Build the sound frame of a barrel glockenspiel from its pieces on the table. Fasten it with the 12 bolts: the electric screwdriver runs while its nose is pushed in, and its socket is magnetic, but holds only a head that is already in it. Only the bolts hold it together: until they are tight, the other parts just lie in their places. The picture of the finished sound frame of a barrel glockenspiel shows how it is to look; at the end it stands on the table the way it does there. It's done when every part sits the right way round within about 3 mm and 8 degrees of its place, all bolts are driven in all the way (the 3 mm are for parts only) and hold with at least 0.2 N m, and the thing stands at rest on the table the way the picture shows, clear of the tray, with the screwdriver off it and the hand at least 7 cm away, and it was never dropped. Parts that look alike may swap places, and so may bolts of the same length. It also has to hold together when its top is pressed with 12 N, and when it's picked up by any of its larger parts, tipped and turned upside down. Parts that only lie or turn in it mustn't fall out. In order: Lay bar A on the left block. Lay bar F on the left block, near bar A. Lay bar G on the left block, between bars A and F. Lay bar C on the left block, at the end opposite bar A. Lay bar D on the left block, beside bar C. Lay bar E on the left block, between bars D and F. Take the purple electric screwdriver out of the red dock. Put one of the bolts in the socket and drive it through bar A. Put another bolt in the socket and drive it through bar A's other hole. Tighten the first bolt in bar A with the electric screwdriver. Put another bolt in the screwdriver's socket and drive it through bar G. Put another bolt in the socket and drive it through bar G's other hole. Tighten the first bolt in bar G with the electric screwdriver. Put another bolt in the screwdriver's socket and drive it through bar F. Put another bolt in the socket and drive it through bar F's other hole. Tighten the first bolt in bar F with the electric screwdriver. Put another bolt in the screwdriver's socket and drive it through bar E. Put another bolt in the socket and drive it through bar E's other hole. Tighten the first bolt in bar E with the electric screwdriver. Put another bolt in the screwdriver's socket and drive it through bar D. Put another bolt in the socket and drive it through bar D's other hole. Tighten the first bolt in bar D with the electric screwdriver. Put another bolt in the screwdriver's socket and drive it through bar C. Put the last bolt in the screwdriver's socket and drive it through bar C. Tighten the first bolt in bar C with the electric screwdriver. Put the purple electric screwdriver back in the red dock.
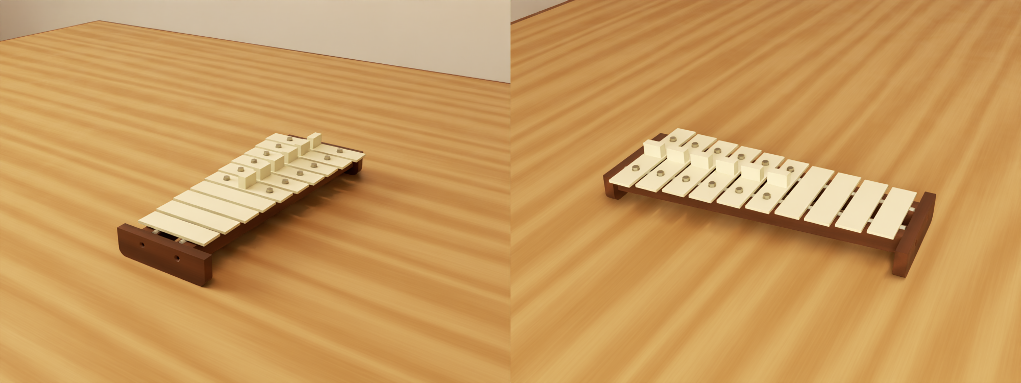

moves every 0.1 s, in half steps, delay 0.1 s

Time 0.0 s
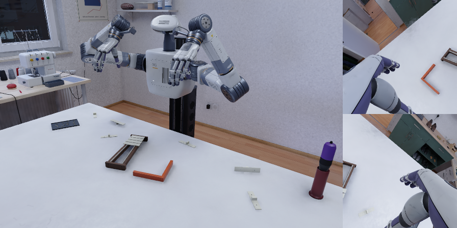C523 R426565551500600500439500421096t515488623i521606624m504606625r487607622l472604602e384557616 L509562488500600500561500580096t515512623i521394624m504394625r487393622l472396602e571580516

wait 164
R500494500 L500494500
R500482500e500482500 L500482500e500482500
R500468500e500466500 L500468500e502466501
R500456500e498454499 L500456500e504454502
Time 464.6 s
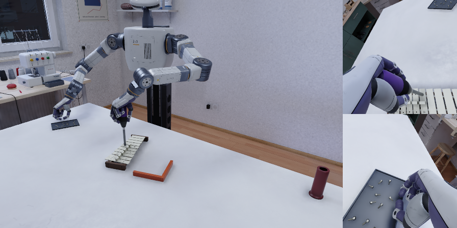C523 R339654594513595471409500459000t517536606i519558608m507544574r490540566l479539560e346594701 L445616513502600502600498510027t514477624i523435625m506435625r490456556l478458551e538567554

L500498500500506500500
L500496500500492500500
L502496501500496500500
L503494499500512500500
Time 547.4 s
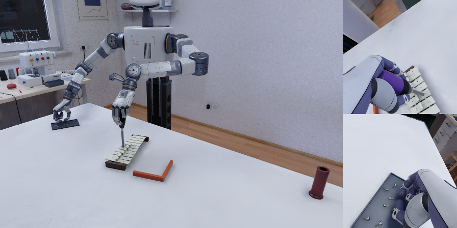C523 R343654588517595474417500445000t517536606i519558608m506544574r490541566l479539559e347596697 L445615507500600501537499593027t515477624i523435625m506435625r490456556l478458551e534560552

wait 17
Lt502465487
hold
hold
hold
hold
hold
hold
hold
hold
hold
hold
hold
hold
R501500498
R505500493
R507504490500496500500
R507508488500494500500
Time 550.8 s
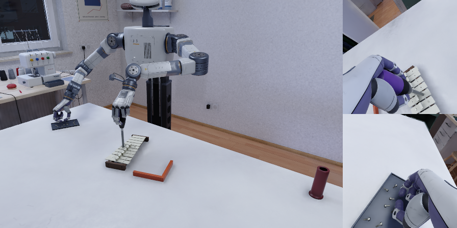C523 R344654587518595474417500444000t517536606i519558608m506544574r490541566l479539559e347597696 L445615507500600501537499593027t514477624i523435625m506435625r490456556l478458551e534560552

R507510490500494500500
R505512493500496500500 Lt502465487
R502512496500498500500
R501510498
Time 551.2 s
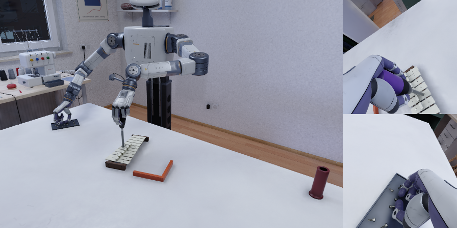C523 R345657585519595475419500441000t517536606i519558608m506544574r490541566l479539559e348599694 L445615507500600501537499593027t514477624i523435625m506435625r490456556l478458551e534560552

R500508500
R499506502
hold
hold
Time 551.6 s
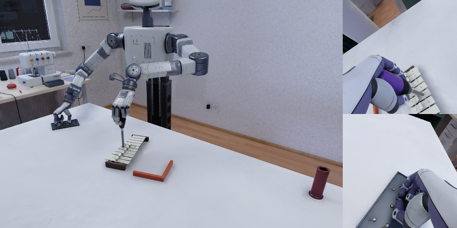C523 R345658585519595475419500441000t517536606i519558608m506544574r490541566l479539559e348599694 L445615507500600501537499593027t514477624i523435625m506435625r490456556l478458551e534560552

R500500500
hold
hold
hold
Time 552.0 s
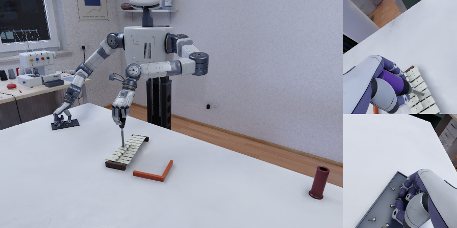C523 R345659585519595475419500441000t517536606i519558608m506544574r490541566l479539559e348599694 L445615507500600501537499593027t514477624i523435625m506435625r490456556l478458551e534560552

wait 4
R500502500
hold
R499504502
hold
Rt500499501i499501500
Rt500504501i500496501
hold
Ri501495500
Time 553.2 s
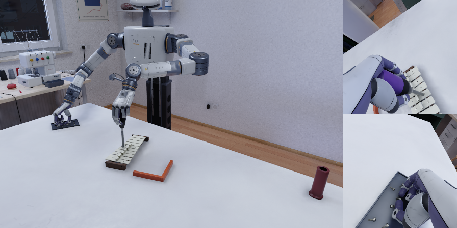C523 R345659584518595474419500441000t518537606i518557608m506544574r490541566l479539559e348599694 L445615507500600501537499593027t514477624i523435625m506435625r490456556l478458551e534560552

Rt500503500i501495500
Rt500503500
hold
Rt500500499i500498499m500500499
